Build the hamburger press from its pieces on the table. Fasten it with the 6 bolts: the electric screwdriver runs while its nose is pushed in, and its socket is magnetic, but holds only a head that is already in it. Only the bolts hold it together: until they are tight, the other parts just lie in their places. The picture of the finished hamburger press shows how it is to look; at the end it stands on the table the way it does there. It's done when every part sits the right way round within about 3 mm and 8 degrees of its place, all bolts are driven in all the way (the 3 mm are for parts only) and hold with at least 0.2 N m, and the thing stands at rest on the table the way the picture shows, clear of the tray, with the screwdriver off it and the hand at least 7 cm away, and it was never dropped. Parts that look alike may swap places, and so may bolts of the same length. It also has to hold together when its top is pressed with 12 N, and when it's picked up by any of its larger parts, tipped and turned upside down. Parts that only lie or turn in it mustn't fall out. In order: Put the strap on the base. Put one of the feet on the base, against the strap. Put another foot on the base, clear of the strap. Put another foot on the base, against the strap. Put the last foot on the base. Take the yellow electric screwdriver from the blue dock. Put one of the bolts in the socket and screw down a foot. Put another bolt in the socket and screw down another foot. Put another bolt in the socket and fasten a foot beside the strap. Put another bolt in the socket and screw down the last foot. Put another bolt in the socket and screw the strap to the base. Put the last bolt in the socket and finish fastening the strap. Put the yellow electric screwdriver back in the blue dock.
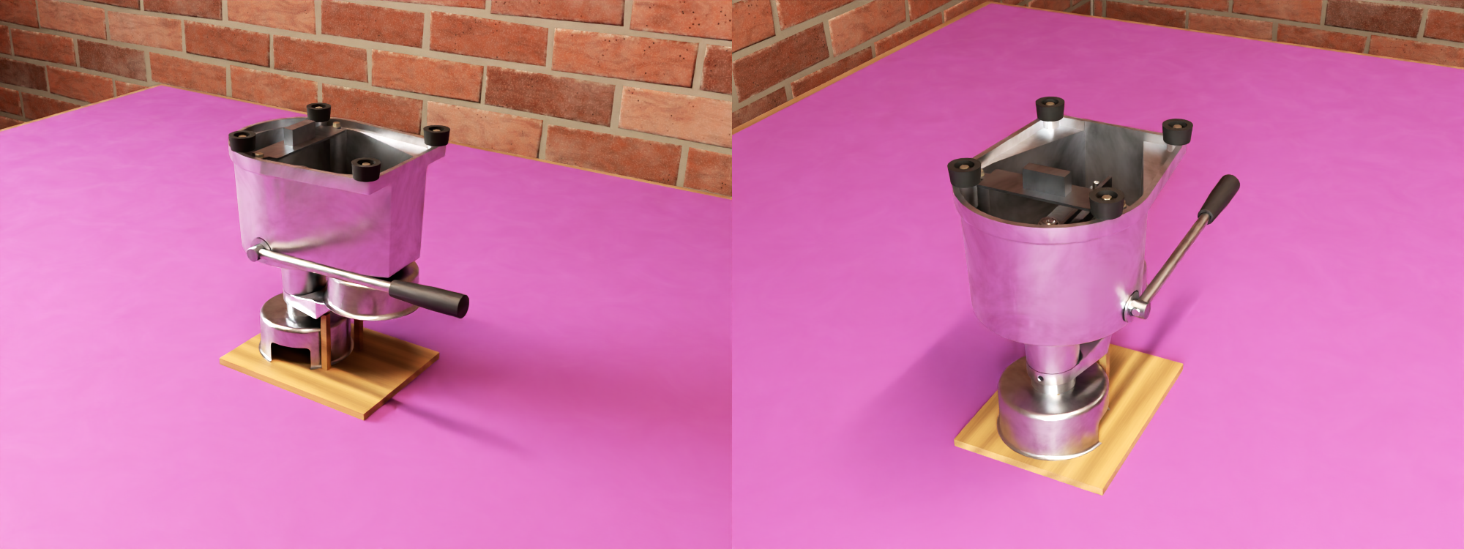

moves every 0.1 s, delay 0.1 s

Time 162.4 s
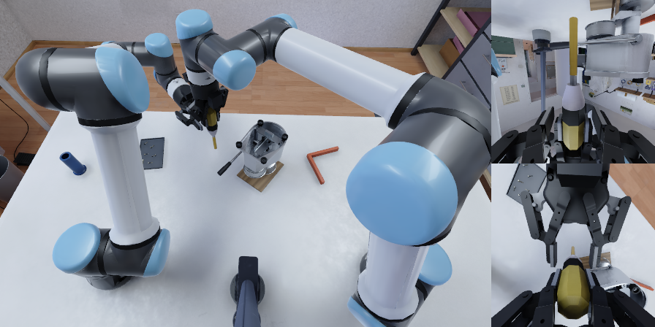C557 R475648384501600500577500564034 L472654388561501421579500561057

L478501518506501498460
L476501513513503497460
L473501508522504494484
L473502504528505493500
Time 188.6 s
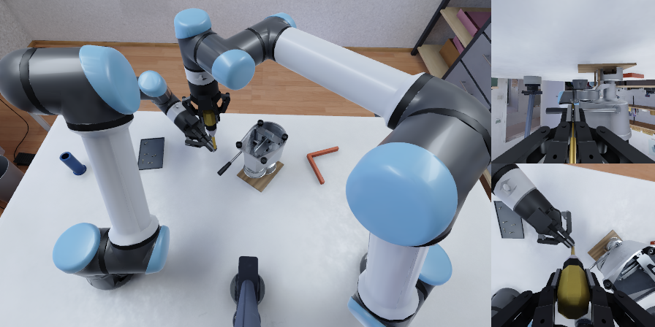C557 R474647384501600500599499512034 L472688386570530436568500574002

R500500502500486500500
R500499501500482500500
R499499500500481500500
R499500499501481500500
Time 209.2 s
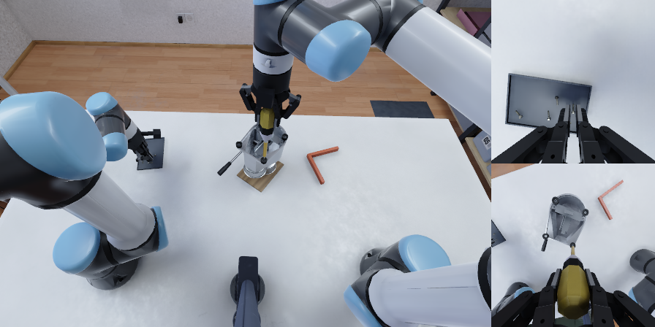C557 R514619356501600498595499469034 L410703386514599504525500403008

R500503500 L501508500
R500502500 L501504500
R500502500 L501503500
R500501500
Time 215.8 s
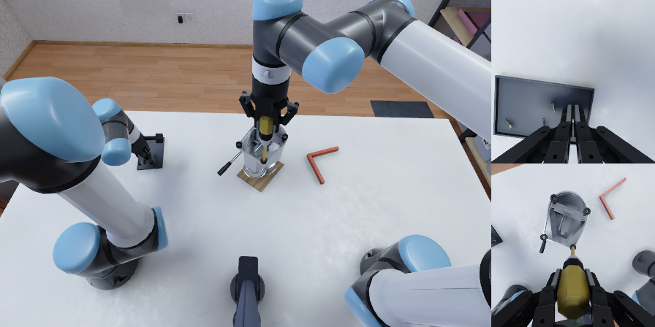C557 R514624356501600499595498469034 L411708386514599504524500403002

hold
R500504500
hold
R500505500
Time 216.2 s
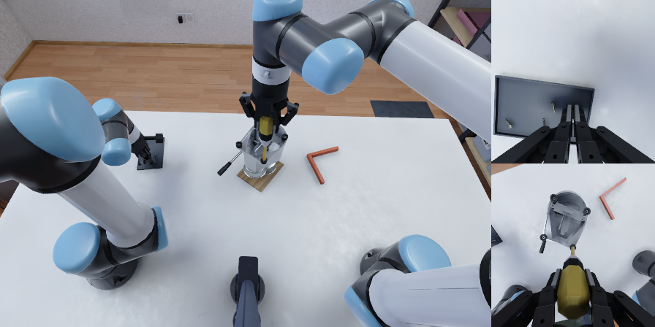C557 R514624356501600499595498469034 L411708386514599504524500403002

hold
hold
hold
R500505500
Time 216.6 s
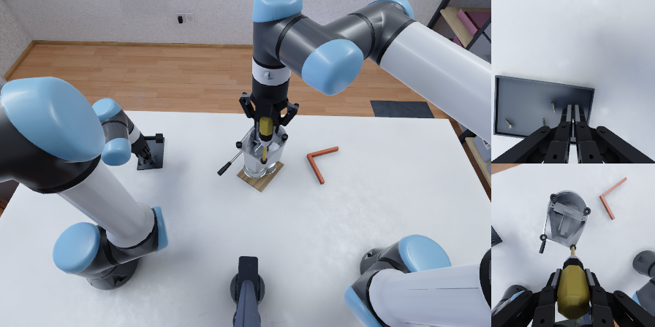C557 R514624356501600499595498469034 L411708386514599504524500403002

hold
hold
hold
hold
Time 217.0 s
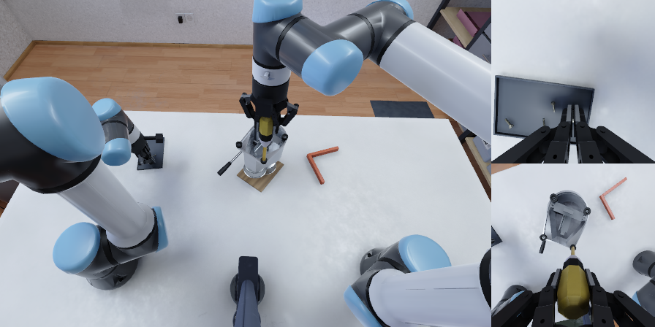C557 R514625356501600499595498469034 L411708386514599504524500403002

hold
R500505500
hold
hold
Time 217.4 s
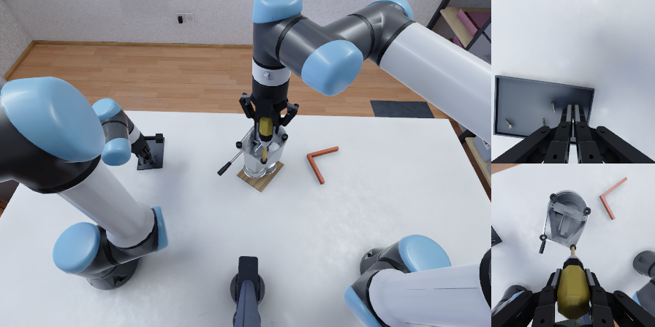C557 R514625356501600499595498469034 L411708386514599504524500403002

hold
hold
R500505499
hold
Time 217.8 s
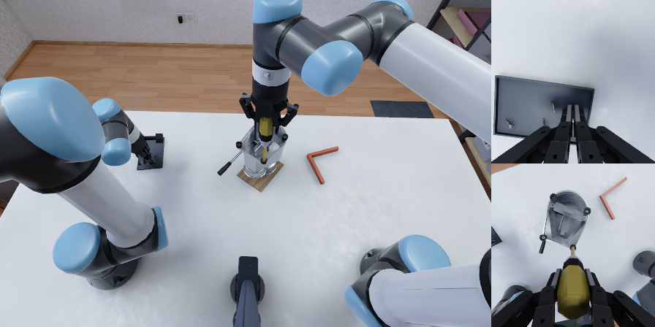C557 R514625356501600499595498469034 L411708386514599504524500403002

hold
hold
hold
hold
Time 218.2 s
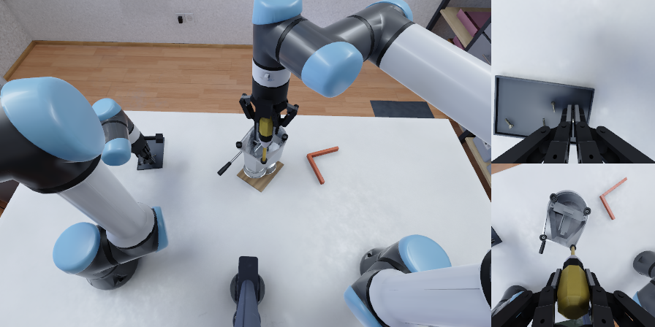C557 R514625356501600499595499469034 L411708386514599504524500403002

hold
R500504500
R500505500
hold
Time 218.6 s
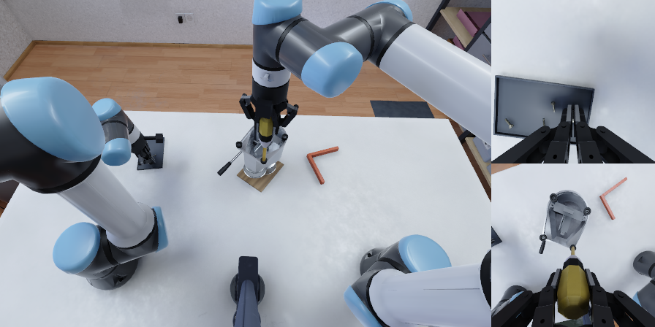C557 R514625356501600499595499469034 L411708386514599504524500403002

hold
R500504500
hold
hold
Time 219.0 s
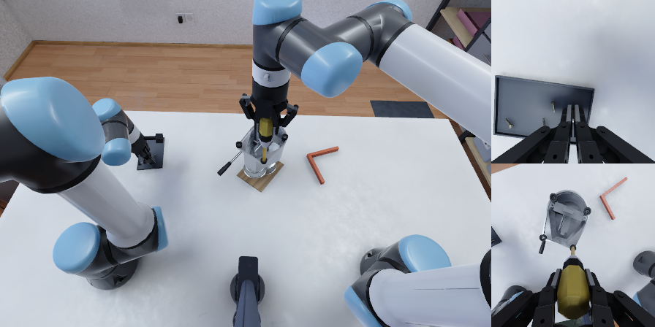C557 R514625356501600499595498469034 L411708386514599504524500403002

R500505500
hold
R500504500
hold
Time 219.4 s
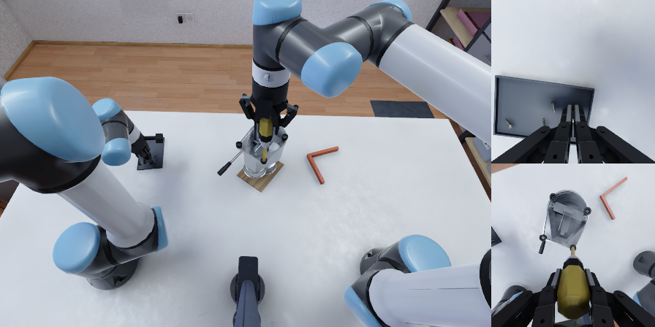C557 R514626356501600499595498469034 L411708386514599504524500403002

hold
R500505499
hold
R500504500499501501500
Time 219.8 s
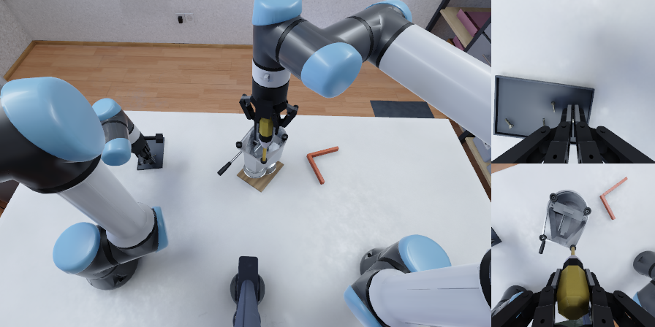C557 R514626356501600499595499470034 L411708386514599504524500403002

hold
hold
hold
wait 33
R499499499
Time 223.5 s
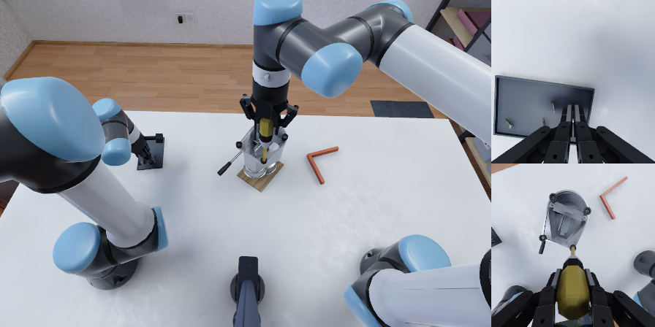C557 R514626356501600499595499468034 L411708386514599504524500403002

R499492499
R500484499
R500476499
R500476500
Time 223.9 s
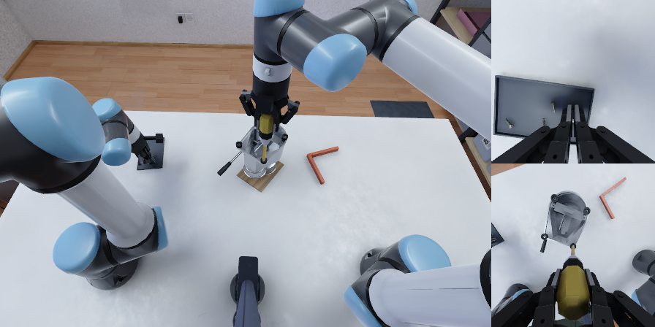C557 R514620356500600498595499468034 L411708386514599504524500403002

R499482500
R499489500
hold
hold
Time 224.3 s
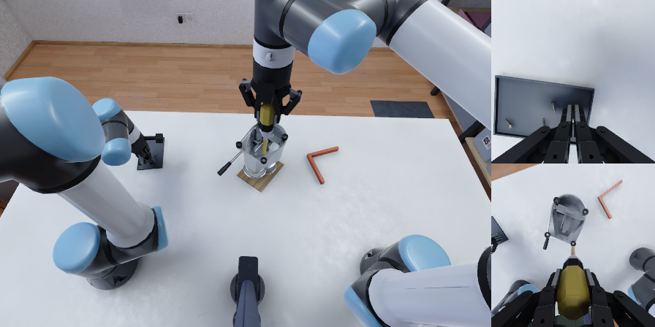C557 R514615356500600498595499468034 L411708386514599504524500403002

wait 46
R500499501 L500500500
R495498504 L501494500
R487496508500499500500 L501486501
R477495515500498499500 L506481501496496498500
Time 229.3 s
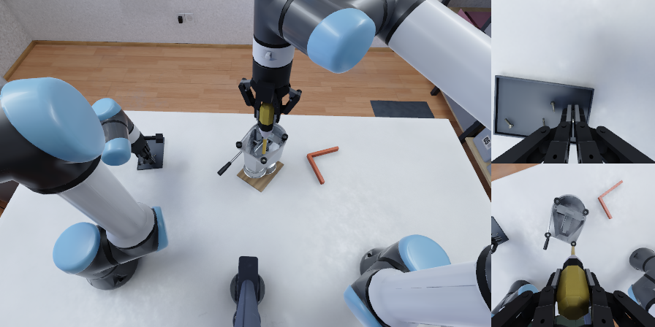C557 R513614357500600498595499468034 L411706386514599504524501403002

R469495522500497500500 L512481501492491495500
R464500527500496500500 L519485501488485492500
R461505529500496500500 L525489501484480489500
R461513528499496500500 L528493500481478489500
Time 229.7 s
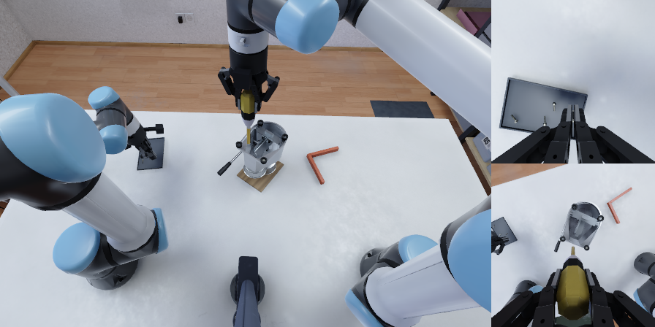C557 R501613365501600498596498472034 L416700386520598497537490407002

R461520526500496501500 L528493499479477491500
R465528523500496501500 L528492499478478493500
R470533520500496501500 L528491500477478493500
R475536517500496501500 L529492500476479495500
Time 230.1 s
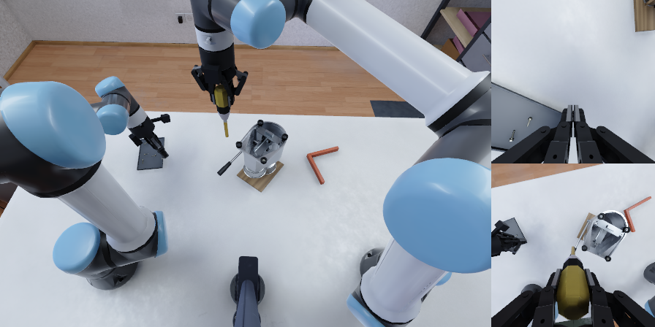C557 R485622377502600498598498478034 L428696386535591479561460431002

R479537515500496501500 L529493499476479497500
R485530511 L529493499476480498500
R490522507 L529493500475480499500
R495510503501499501500 L528493501474481500500
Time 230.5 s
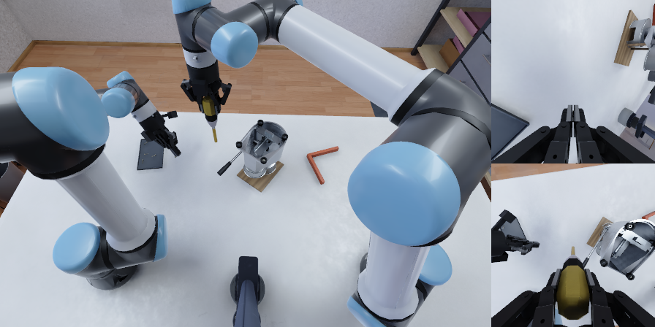C557 R475638384501600497599498483034 L442693385549578461576439476002

L527494501474482502500
R500498500 L526495501473483503500
L525495500473484504500
L524496501473485505500
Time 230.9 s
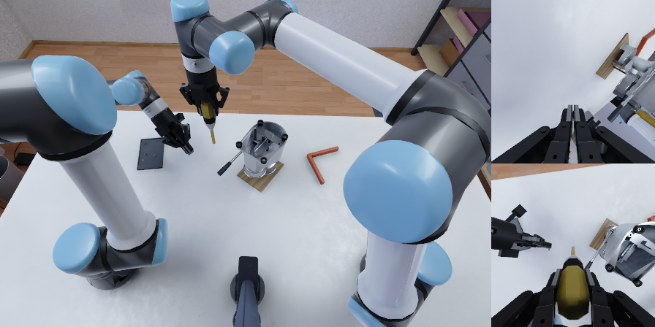C557 R474640384501600498599499484034 L452690385557565450579441514002

L524497501473485505500
L524497501472486506500
L523497501472487508500
L521498501473488508500
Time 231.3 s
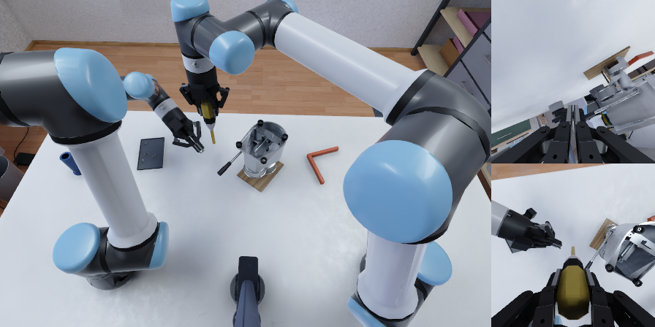C557 R474640384501600498599499484034 L462688386564548440577462551002

L520499501474489508500
L516500500479491506500
L511500501485494505500
L506500501492497502500
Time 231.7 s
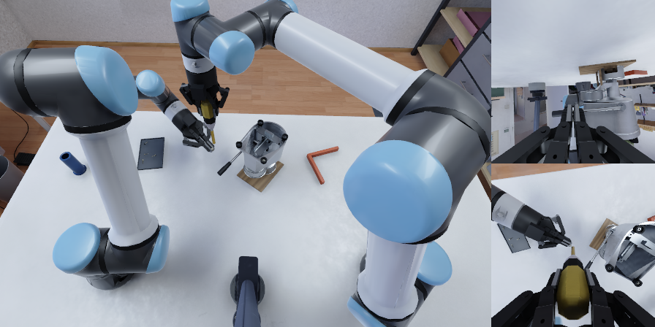C557 R474640384501600498599499484034 L470688386569534436570494571002

hold
hold
L500500500
hold
hold
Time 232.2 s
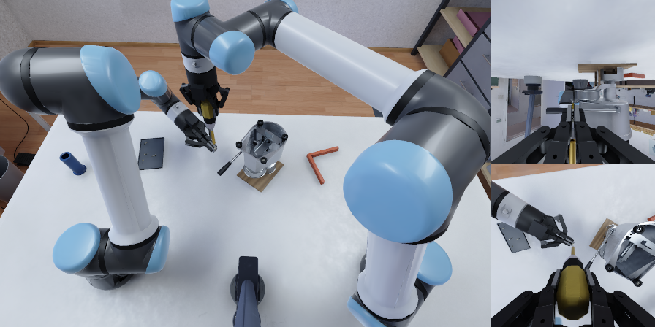C557 R474640384501600498599499484034 L472688386570530435568500573002

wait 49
R500500500
R500505500
R501510501
R501512501
R500510501
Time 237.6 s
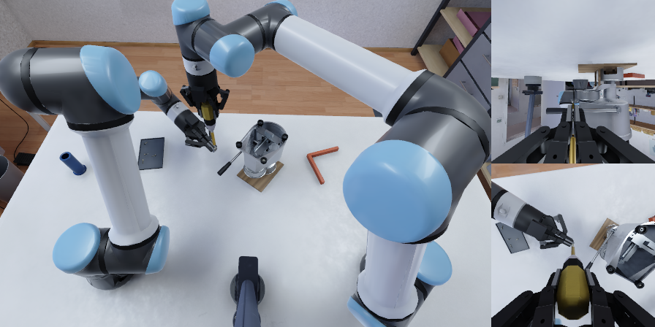C557 R474642384501600497599499484034 L472688386570530435568500573002

R500507500
R500505500
R500503500
R500502500
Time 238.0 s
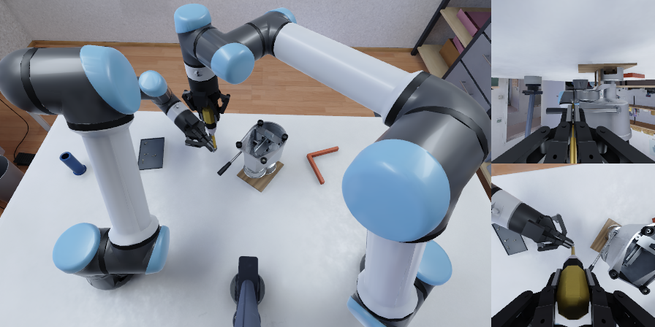C557 R474646384501600498599499484034 L472688386570530435568500573002

R500501500
hold
R500500500
R500500500
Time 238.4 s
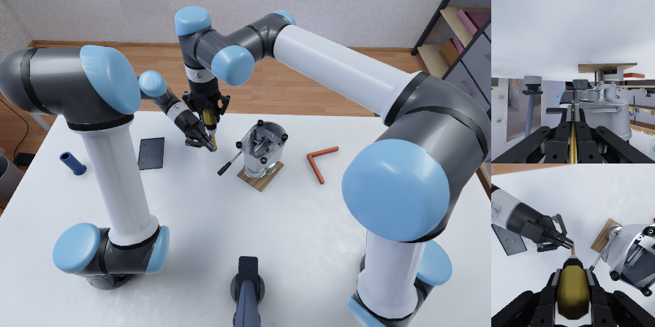C557 R474647384501600498599499484034 L472688386570530435568500573002

hold
R500500500
R499499501500497500500
R498499501500494500500
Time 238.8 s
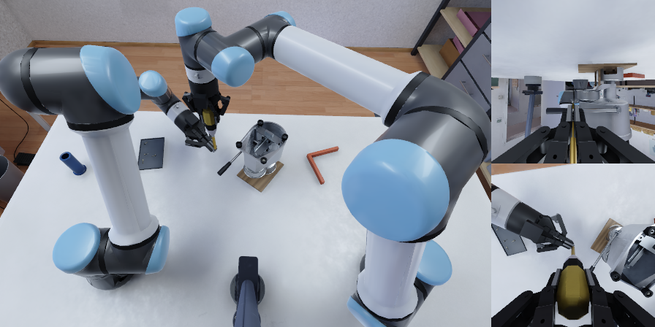C557 R474648384501600498599499484034 L472688386570530435568500573002

R498499499500494500500
R499499498500494500500
R501499498500501501500
R502499498500509501500
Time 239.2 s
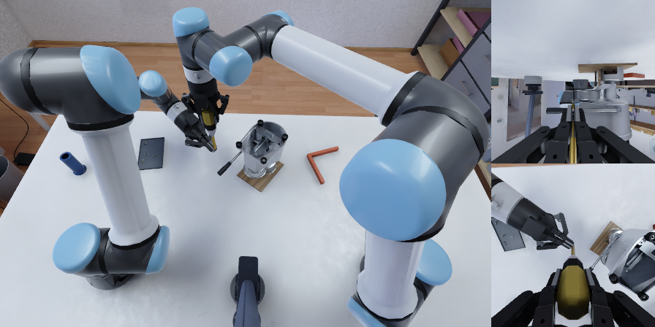C557 R474648384502600498600498493034 L472688386570530435568500573002

R502499499499513500500
R502499501499513500500
R502499502499504500500
R500499503499492499500
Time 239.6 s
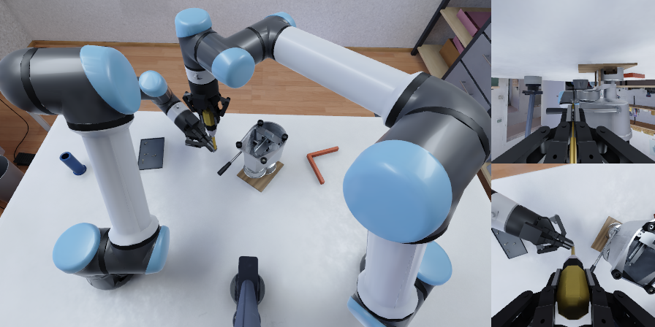C557 R474648384500600498597499477034 L472688386570530435568500573002

R499499502500486499500
R498499501500485499500
R498499500501486500500
R499500499501489500500
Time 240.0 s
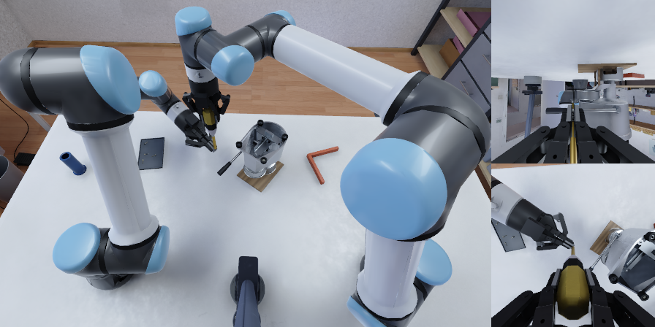C557 R474648385501600497600498493034 L472688386570530435568500573002

R500499499501499500500
R501500500500511500500
R501500500500517500500
R501500500500519500500
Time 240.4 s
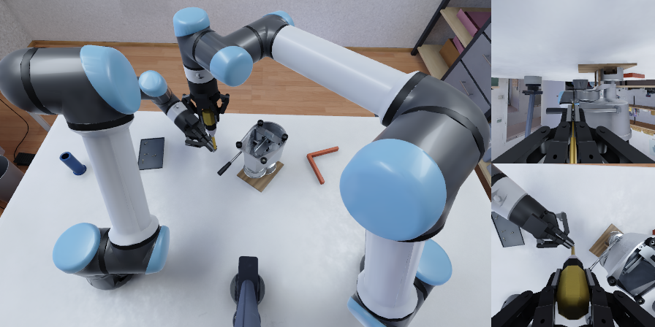C557 R474648385502600497600498495034 L472688386570530435568500573002

R501500499500517500500
R501500500500514500500
R500500500500509500500
hold
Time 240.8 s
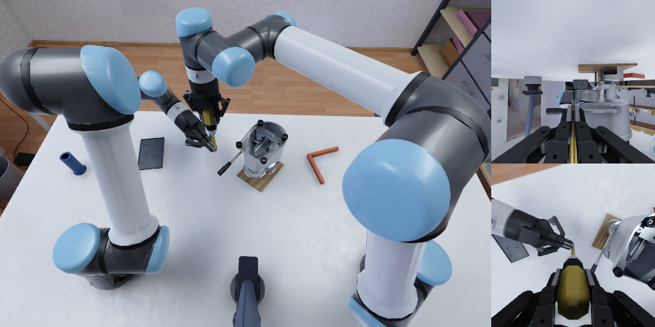C557 R474648384500600497595499469034 L472688386570530435568500573002

hold
hold
hold
hold
L500499500
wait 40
L500500500500500500514
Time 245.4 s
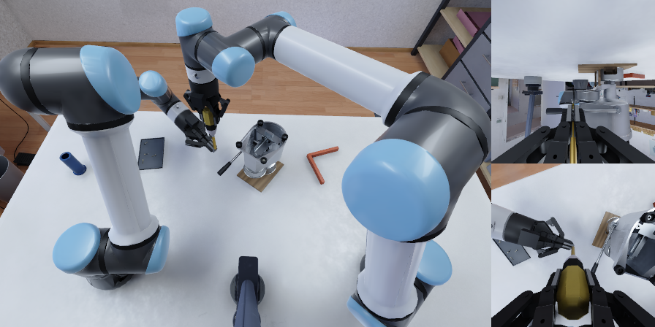C557 R474648384500600497594499467034 L472688386570531435568500573002

L500500500500500500507
hold
R500498500
hold
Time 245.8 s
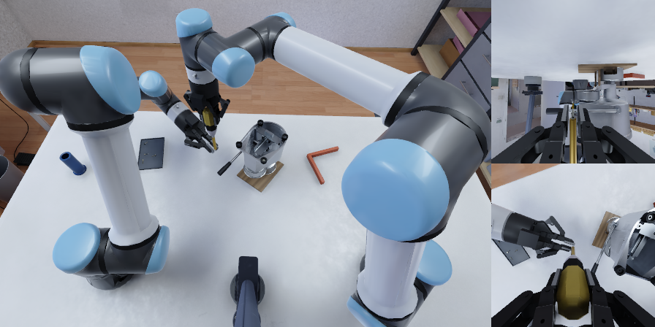C557 R474648384501600497594499467034 L472688386570531435568500573013

hold
R500496500 L498500502
R500490500 L493500507
R501482500 L487500511499499502496
R504477497 L482500510497498506500
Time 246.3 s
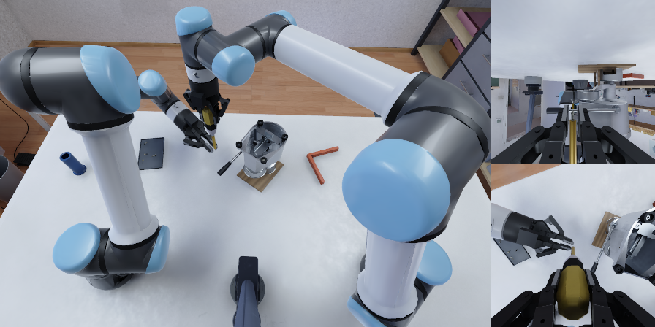C557 R474646384500600497594499467034 L471688387570531435568500573013

R509471494 L478499507495497512500
R515465491 L473499502492494522500
R520460489 L469499498488490531500
R523460487 L471500497487486537500
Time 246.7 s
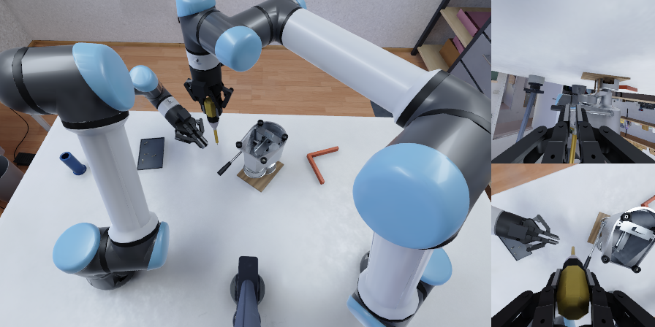C557 R479632381500600498594499467034 L459687390566541437559524577008

R525462485 L472502497488482540500
R527468483500500499500 L470503497489479540500
R527476483 L465504496491475540500
R522486486 L461506495493473539500
